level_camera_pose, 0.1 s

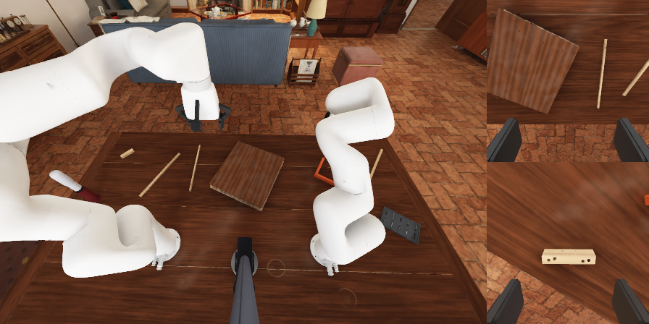R 476 714 715, 0 100 0, -80 0 -59, 86. L -125 418 457, 0 100 0, -100 0 3, 89. Camera 799, 0 81 59, 100 0 0
R619678429500600500420500441086 L469605364500600500400500503089

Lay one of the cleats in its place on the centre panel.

R619684428500600500420500441086
